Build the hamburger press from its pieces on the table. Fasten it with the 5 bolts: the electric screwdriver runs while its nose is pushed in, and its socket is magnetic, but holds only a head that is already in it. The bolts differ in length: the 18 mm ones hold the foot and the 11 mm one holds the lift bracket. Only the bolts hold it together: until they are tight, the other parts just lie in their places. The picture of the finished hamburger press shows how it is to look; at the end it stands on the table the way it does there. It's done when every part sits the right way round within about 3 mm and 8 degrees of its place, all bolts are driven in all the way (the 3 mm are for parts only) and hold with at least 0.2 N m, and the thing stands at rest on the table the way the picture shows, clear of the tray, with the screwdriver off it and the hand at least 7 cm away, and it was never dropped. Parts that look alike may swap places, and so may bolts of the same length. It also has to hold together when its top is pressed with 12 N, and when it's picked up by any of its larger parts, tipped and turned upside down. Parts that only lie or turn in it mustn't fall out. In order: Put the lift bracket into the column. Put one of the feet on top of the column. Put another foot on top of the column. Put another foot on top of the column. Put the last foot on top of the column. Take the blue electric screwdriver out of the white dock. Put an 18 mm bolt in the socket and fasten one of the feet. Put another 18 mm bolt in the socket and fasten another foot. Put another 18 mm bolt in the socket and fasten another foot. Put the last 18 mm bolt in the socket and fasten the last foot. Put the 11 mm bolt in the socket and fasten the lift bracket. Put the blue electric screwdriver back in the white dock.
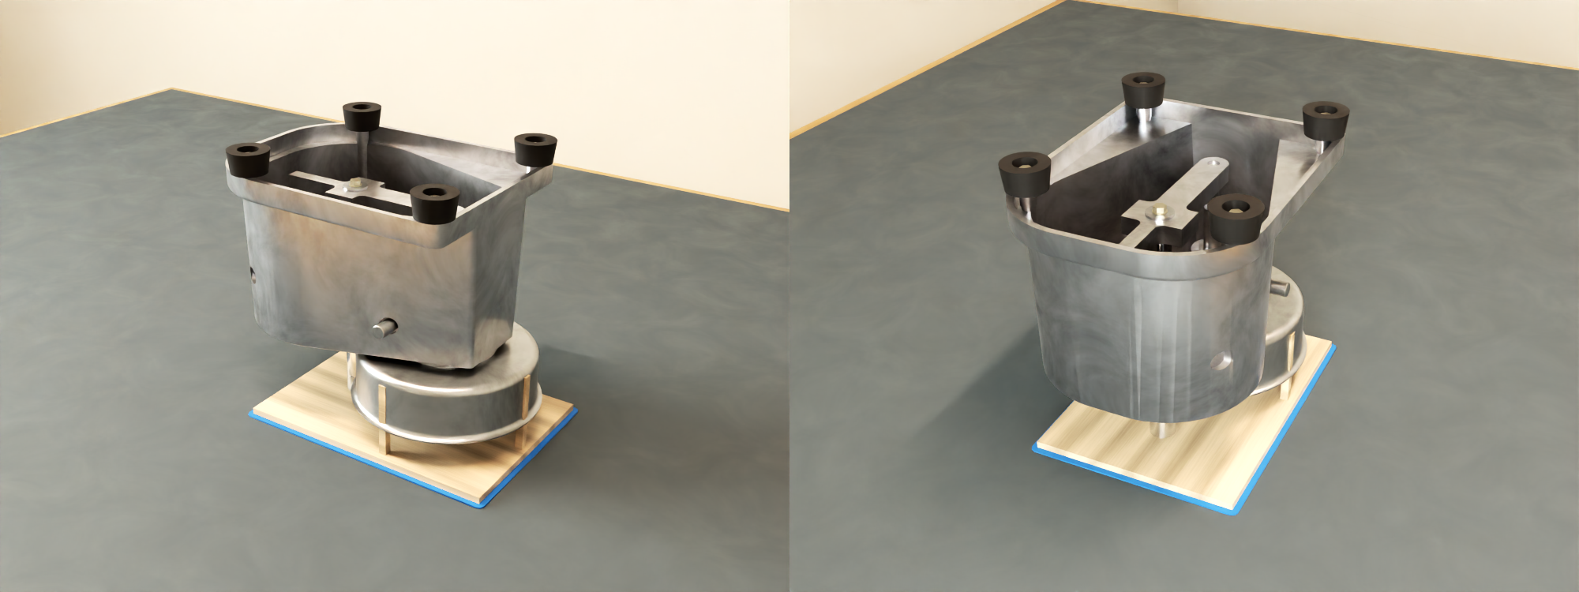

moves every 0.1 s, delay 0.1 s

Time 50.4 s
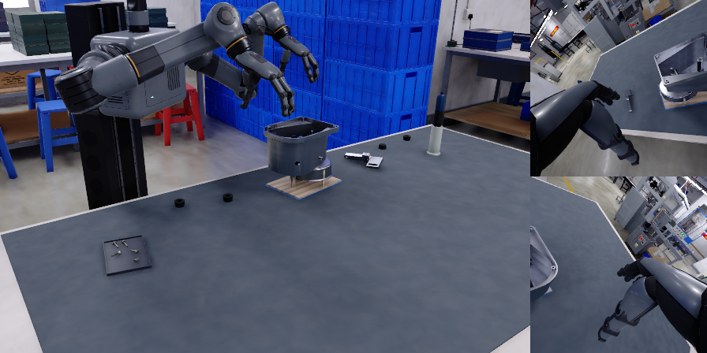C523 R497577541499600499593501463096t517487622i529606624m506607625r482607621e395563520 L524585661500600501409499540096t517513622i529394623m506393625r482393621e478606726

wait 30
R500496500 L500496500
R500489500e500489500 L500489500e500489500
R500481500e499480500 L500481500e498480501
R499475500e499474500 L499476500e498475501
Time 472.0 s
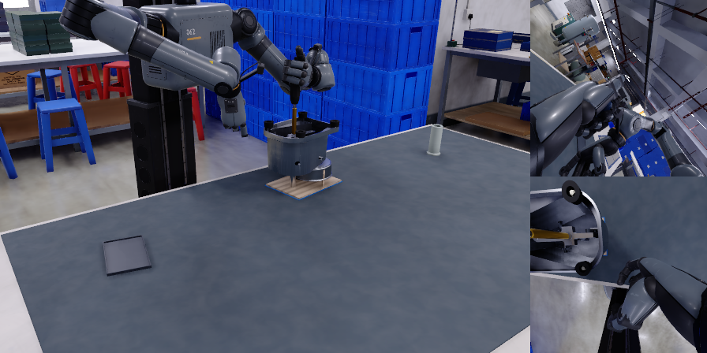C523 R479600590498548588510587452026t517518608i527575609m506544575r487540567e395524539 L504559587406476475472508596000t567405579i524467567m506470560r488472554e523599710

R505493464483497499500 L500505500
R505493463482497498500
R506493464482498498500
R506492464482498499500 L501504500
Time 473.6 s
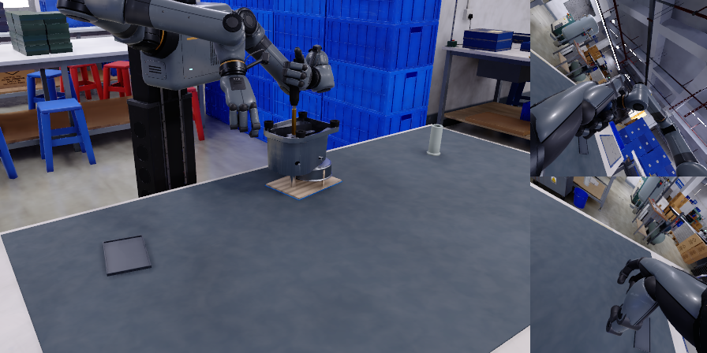C523 R486589525498600503525504403027t517516608i527576609m506544575r487540567e394517542 L504561587406477475472508596000t568405579i524467567m506470560r488472554e523599710

R502498487 L502504500
R501500495499500500500 L501504500
hold
L501504500
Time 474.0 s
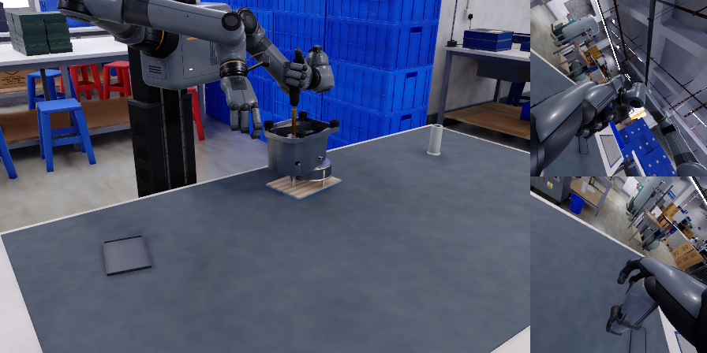C523 R486589520498600501526501403027t517516608i527576609m506544575r487540567e395517542 L504561587406477475472508596000t568405579i524467567m506470560r488472554e523599710

hold
hold
L501504500
hold
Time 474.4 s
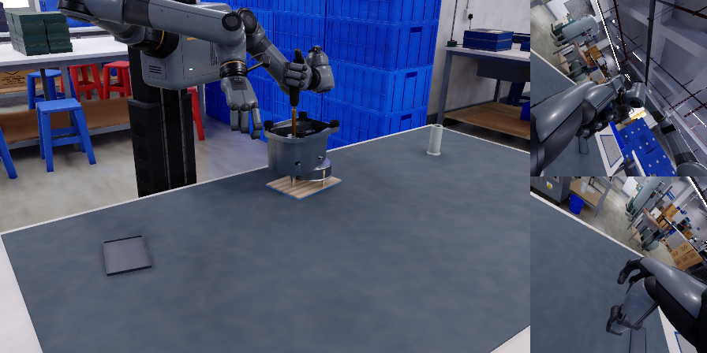C523 R486589520498600500526501403027t517516608i527576609m506544575r487540567e395517542 L504561587406477475472508596000t568405579i524467567m506470561r488472554e523599710

hold
hold
hold
hold
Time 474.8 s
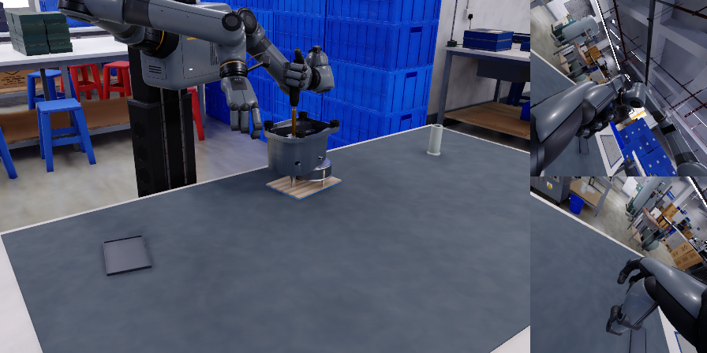C523 R486589520498600500526501403027t517516608i527576609m506544575r487540567e395517542 L504561587406477475472508596000t568405579i524467567m506470561r488472554e523599710

L502502500
L502499500
L502498500
L502498500
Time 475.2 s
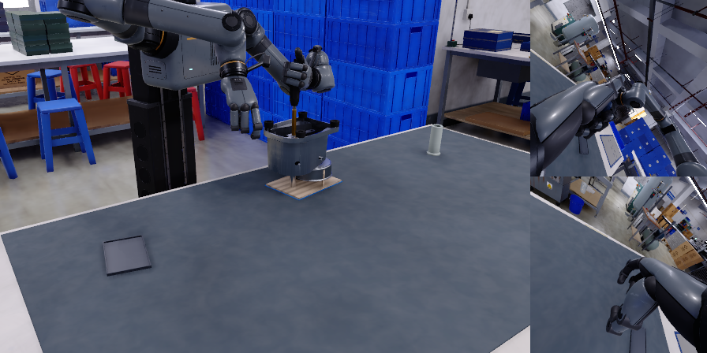C523 R486589520498600500526501403027t517516608i527576609m506544575r487540567e395517542 L504561587406477475472508596000t568405579i524467567m506470561r488472554e523599710

L501498500e502499501
hold
hold
hold
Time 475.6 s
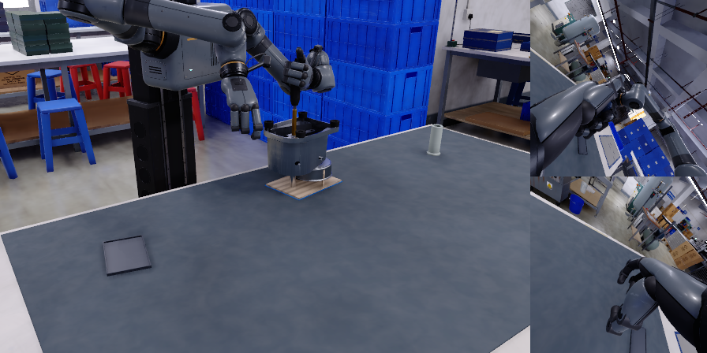C523 R487589520498600501526501403027t517516608i527576609m506544575r487540567e395517542 L505560587406475475472507596000t568405579i524467567m506470561r488472554e523599710

hold
hold
hold
hold
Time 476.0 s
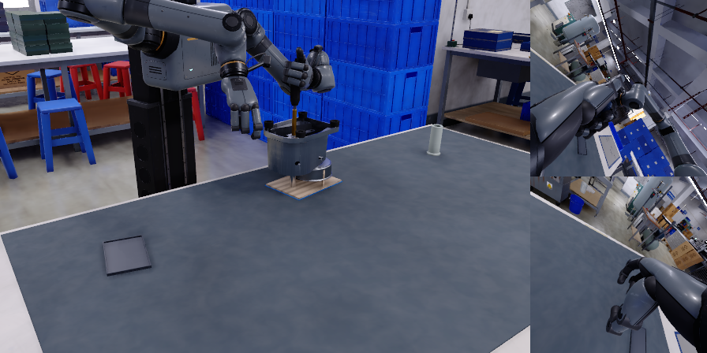C523 R487589520498600501526501403027t517516608i527576609m506544575r487540567e395517542 L505560587407475475472507596000t567405579i524467567m506470561r488472554e523599710

hold
hold
hold
hold
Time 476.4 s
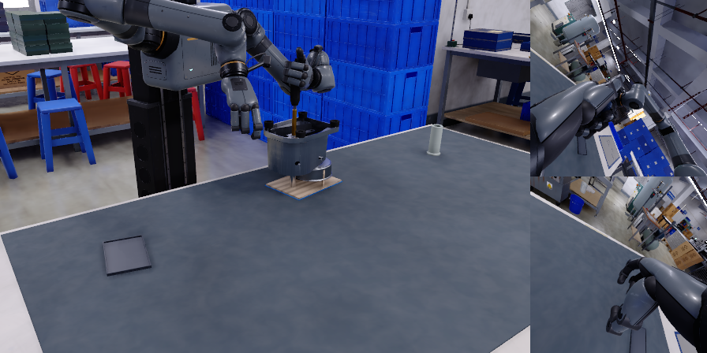C523 R487589520498600501526501403027t517516608i527576609m506544575r487540567e395517542 L505560587407475475472507596000t567405579i524467567m506470561r488472554e523599710

hold
hold
hold
hold
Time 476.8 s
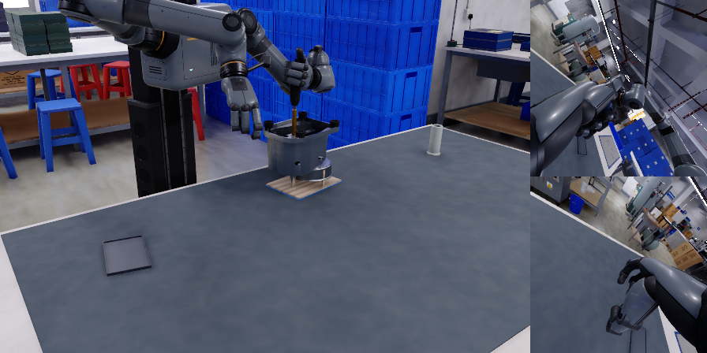C523 R487589520498600501526501403027t517516608i527576609m506544575r487540567e395517542 L505560587407475475472507596000t567405579i524467567m506470561r488472554e523599710

hold
hold
hold
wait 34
L499495501
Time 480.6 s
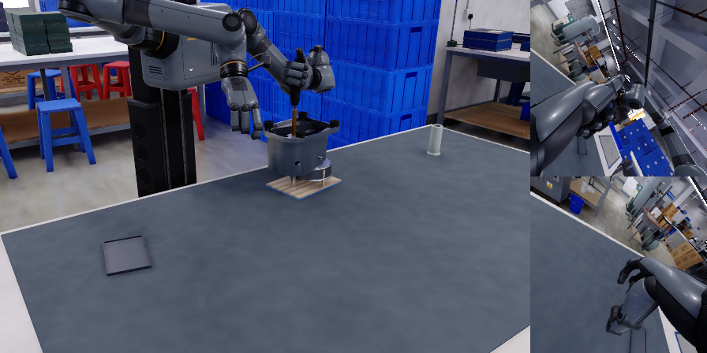C523 R487589520498600501526501403027t517516608i527576609m506544575r487540567e395517542 L505560587406475475472507596000t567405579i524467567m506470561r488472554e523599710

L499485501
L500476500
L502470500500499499500e515485499
L507466502500496499500
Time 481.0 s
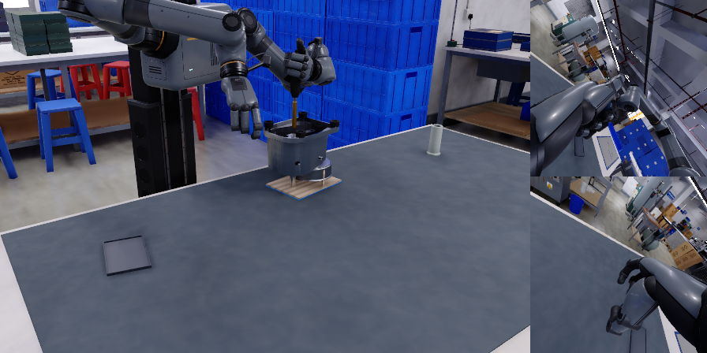C523 R487589520498600500526501403027t517516608i527576609m506544575r487540567e395517542 L505551587407475474472508596000t567405579i524467567m506470561r488472554e527595710

L520465507500491499500
R500499501 L532467511500486500500
L540472513499484500500e509477525
L543477514499484500500
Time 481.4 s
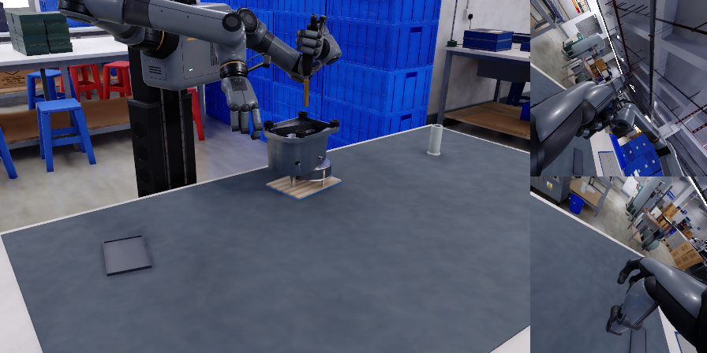C523 R487589520498600501526501403027t517516608i527576609m506544575r487540567e395517542 L516538590412476460457508590000t567405579i524467567m506470561r488472554e532588715

L546482515500485500500
L547485516500486500500
L547488517499487499500
L548490517499487499500
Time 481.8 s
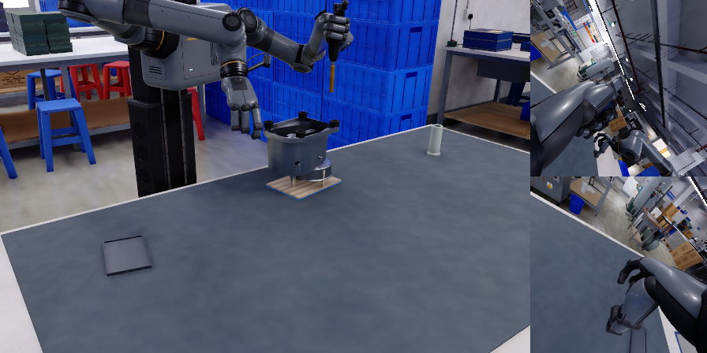C523 R487589520498600501526501403027t517516608i527576609m506544575r487540567e395517542 L540530597424475440436509577000t567405579i524467567m506470561r488472554e533580726

L548492517500488500500e498491513
L547494518500488500500
L547497519500488500500
L547500519500488500500
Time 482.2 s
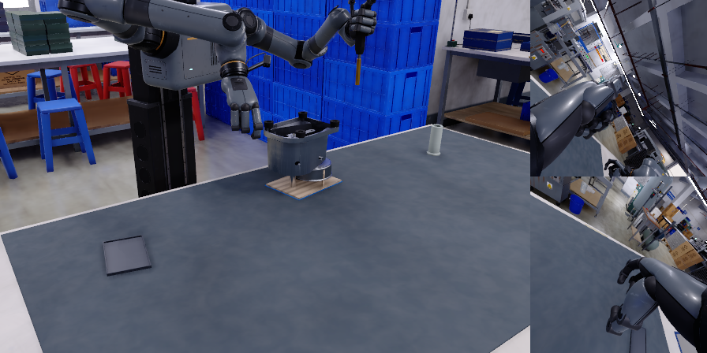C523 R487589520498600500526501403027t517516608i527576609m506544575r487540567e395517542 L563528605437475427423509563000t567405579i524467567m506470561r488472554e531577731

L547501520500489500500e498498504
L547502520500489500500
L547503520500488500500
L546505521500488500500
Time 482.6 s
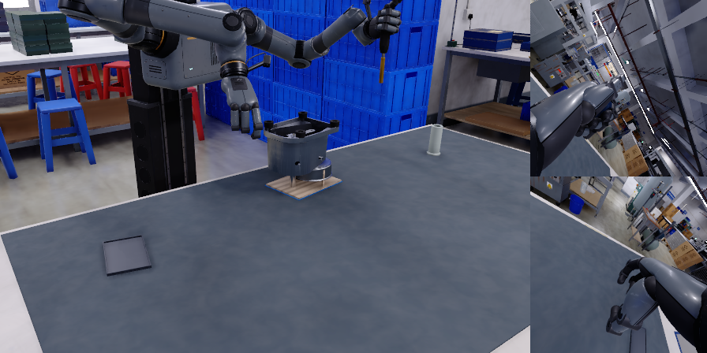C523 R487589520498600500526501403027t517516608i527576609m506544575r487540567e395517542 L584529614450475417413509549000t567405579i524467567m506470561r488472554e531577731

L545507522500489500500
L544510521500489500500e501501499
L544511521500488500500
L544513522501488500500
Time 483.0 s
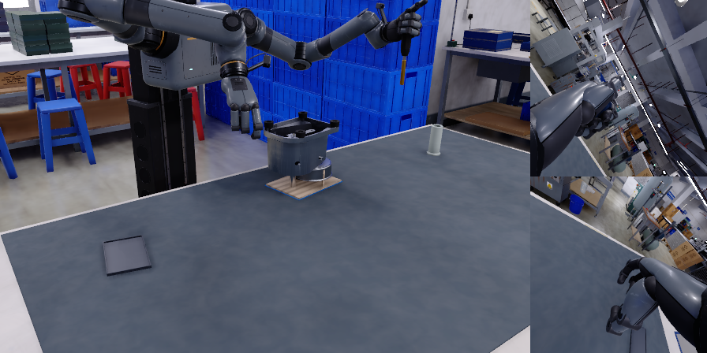C523 R487589520498600500526501403027t517516608i527576609m506544575r487540567e395517542 L606534623466474410406509533000t567405579i524467567m506470560r488472554e531579730

L543514522501488500500
L542515522500487500500
L541517523500487500500
L539519523501487500500
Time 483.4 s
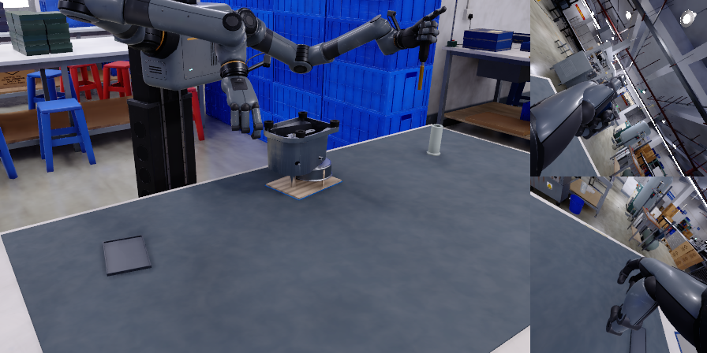C523 R487589520498600500526501403027t517516608i527576609m506544575r487540567e395517542 L625541634483474405402509515000t567405579i524467567m506470560r488472554e532582726

L538521523501486500500
L537524523501485500500e502502492
L536528522501485501500
L534529522501484501500
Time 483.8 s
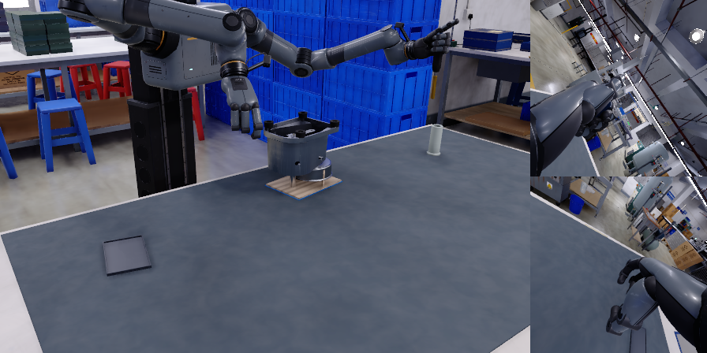C523 R487589520498600500526501403027t517516608i527576609m506544575r487540567e395517542 L643552644504475403401508494000t567405579i524467567m506470560r488472554e532584721

L530532521500482501500
L526534519500482500500
L520535515501486500500
L513534510501490500500
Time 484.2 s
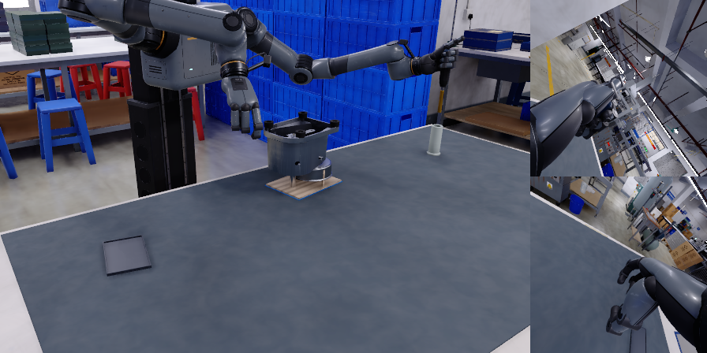C523 R487589521498600500526501403027t517516608i527576609m506544575r487540567e395517542 L656567653527475407405508471000t567405579i524467567m506470560r488472554e531590711

L506528504
L501518500500498500500
L499508500500499501500
hold
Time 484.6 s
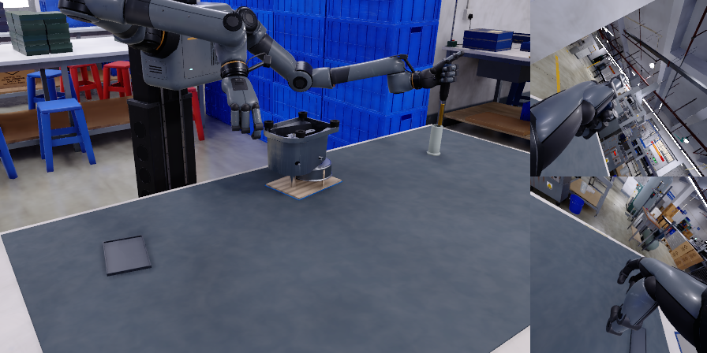C523 R487589520498600500526501403027t517516608i527576609m506544575r487540567e395517542 L657576654531475408406508466000t567405579i524467567m506470560r488472554e529593705

L499498500
hold
hold
hold
L499499500501500500500
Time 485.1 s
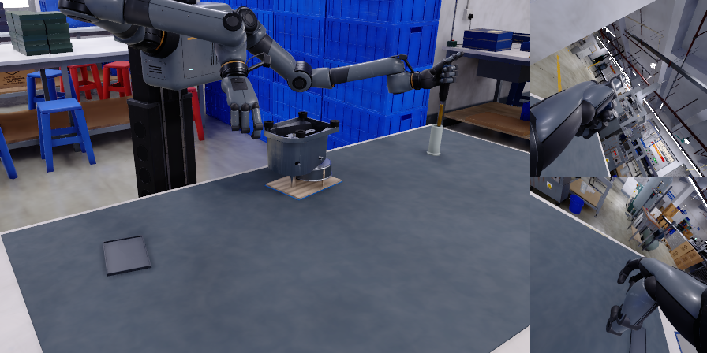C523 R487589520498600500526501403027t517516608i527576609m506544575r487540567e395517542 L657576654532475408406507466000t567405579i524467567m506470560r488472554e529593705

hold
hold
L500499500
hold
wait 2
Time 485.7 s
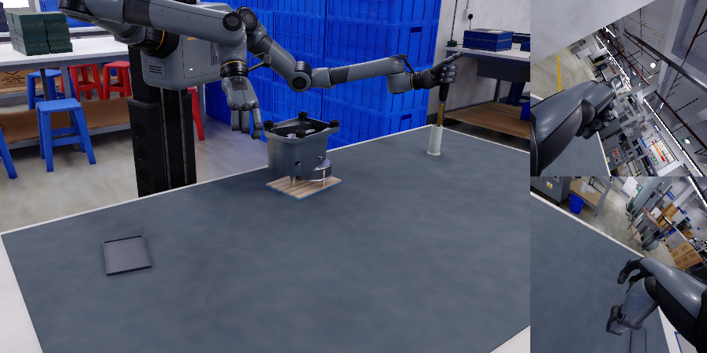C523 R487589520498600500526501403027t517516608i527576609m506544575r487540567e395517542 L657576654532476408406508466000t567405579i524467567m506470560r488472554e529593706

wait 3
L499502501
L498508502501500500500
L497516502
L498521502501500501500
L499525500
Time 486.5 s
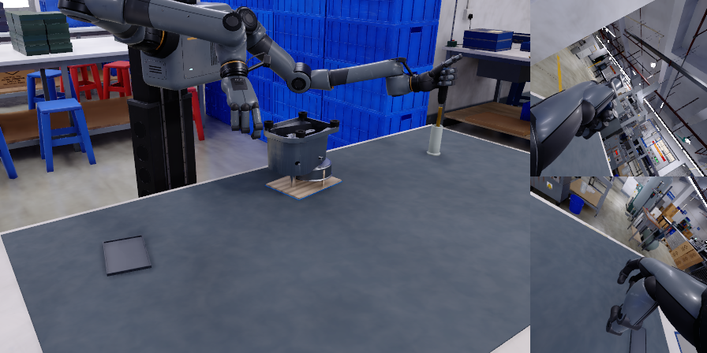C523 R487589521498600500526501403027t517516608i527576609m506544575r487540567e395517542 L656581655532476408406508466000t567405579i524467567m506470560r488472554e528595703

L500526500
L500525500
L500520500
L499514499
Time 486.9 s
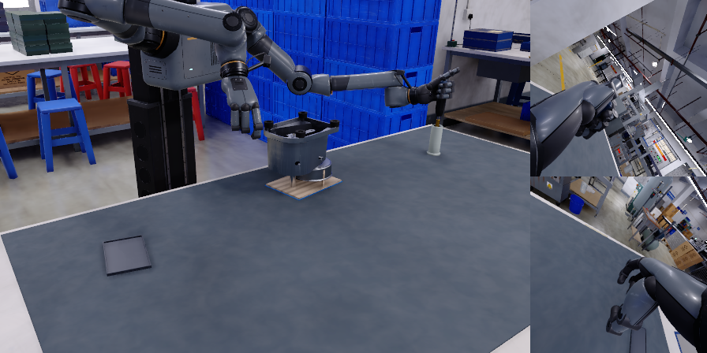C523 R487589520498600500526501403027t517516608i527576609m506544575r487540567e395517542 L656593655532477408406507466000t567405579i524467567m506470560r488472553e529595698

L499510500
L500507500
L500506500
L500506501
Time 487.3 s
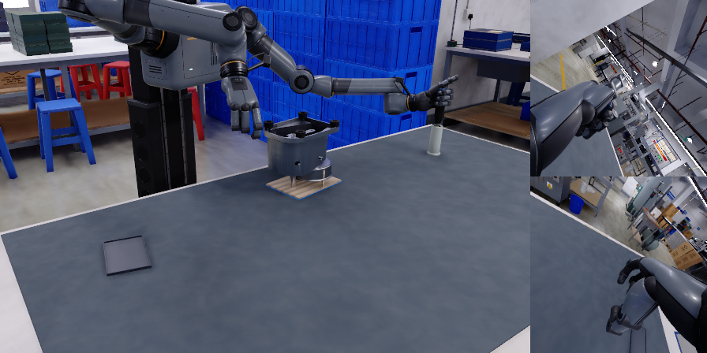C523 R487589520498600500526501403027t517516608i527576609m506544575r487540567e395517542 L656597655532477408406507466000t567405579i524467567m506470560r488472553e530593696

L500506500
L500506500
L500506500
L499505500
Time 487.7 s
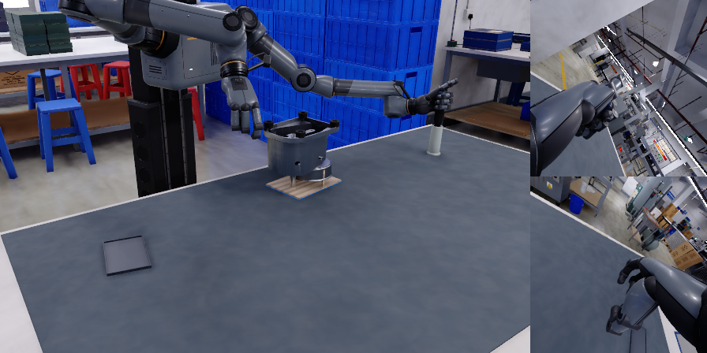C523 R487589520498600500526501403027t517516608i527576609m506544575r487540567e395517542 L656601655532477408406507466000t567405579i524467567m506470560r488472553e531592695

L500502500
L500500500
hold
hold
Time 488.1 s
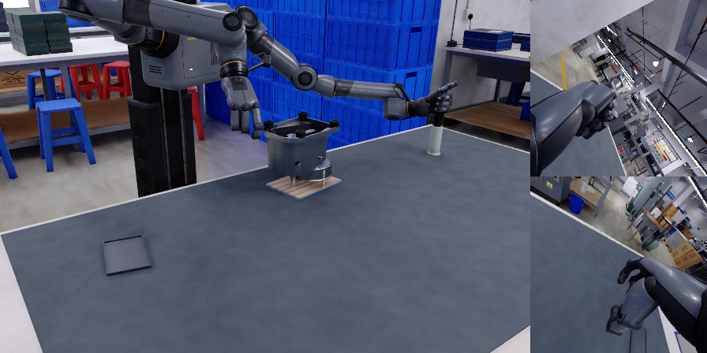C523 R487589520498600500526501403027t517516608i527576609m506544575r487540567e395517542 L656602655532477408406507466000t567405579i524467567m506470560r488472553e532591695

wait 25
L500500500i500499497m500498498r500498499
Li500491515m500493519r500494520
Li502471533m500473541r499478541
L500499500500500499500i503459534m500452546r497453546
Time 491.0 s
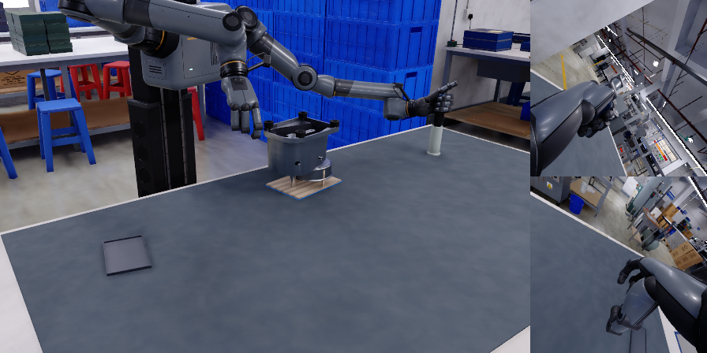C523 R487589521498600500526501403027t517516608i527576609m506544575r487540567e395517542 L656602656532477408406507466000t567405579i524459583m506463581r488467574e532591695

Li503460522m500457530r497455531
Li502478507m500469511r498471512
Li501490501m500487502r499488503
Lm500494500
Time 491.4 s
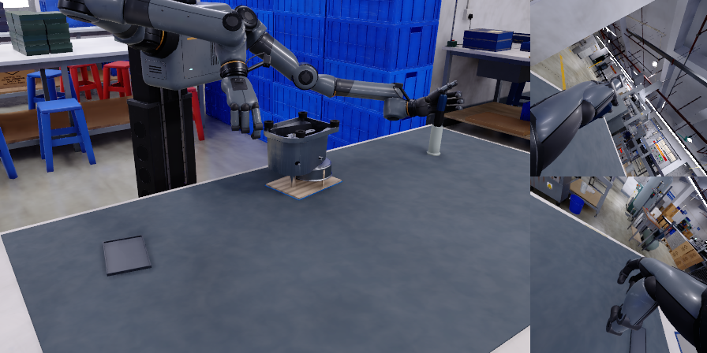C523 R487589521498600500526501403027t517516608i527576609m506544575r487540567e395517542 L656602656532477408407508465000t567405579i527421605m506417611r484423605e532591695

Lm500498500r500498500
hold
L500498502t500501500
L501492508
L502485511t500501500
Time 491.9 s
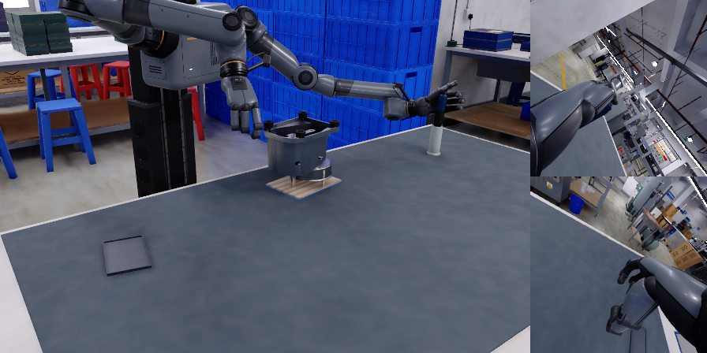C523 R487589520498600500526501403027t517516608i527576609m506544575r487540567e395517542 L657601656532477408406508466000t567405579i527419605m506416611r484421605e532592696

L501476509t500499500e493509514
L500471504t500499500
L499470500
L500470499
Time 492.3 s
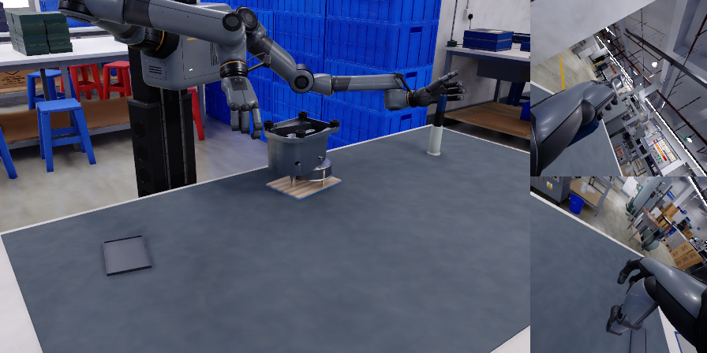C523 R487589521498600500526501403027t517516608i527576609m506544575r487540567e395517542 L657590659532477408406508466000t567405580i527419605m506416611r484421605e529595702

L500470499
L500469501
L499469501500501500500
L500466504500502500500
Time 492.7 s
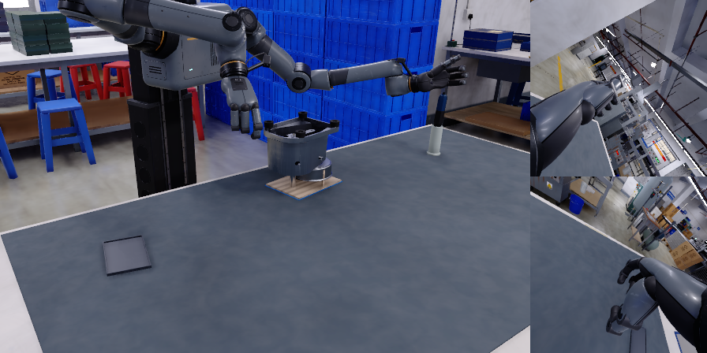C523 R487589520498600501526501403027t517516608i527576609m506544575r487540567e395517542 L657577659532477408406508466000t567405580i527419605m506416611r484421605e529593709

L502462510500503500500e508480526
L503461516500505500500
L503463520500506500500
L503468520500505500500
